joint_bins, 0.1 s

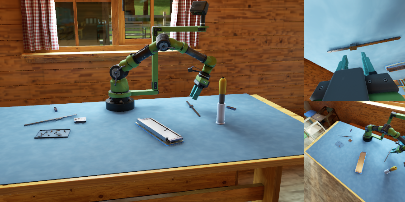R joints -57 52 36 75 -59 105 -23, 92 422 70, -4 -41 -91, 100 -7 -1, 43. Camera 1844 -194 570, -94 20 -28, 20 98 0

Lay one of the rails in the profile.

128 128 129 128 128 128 129 117
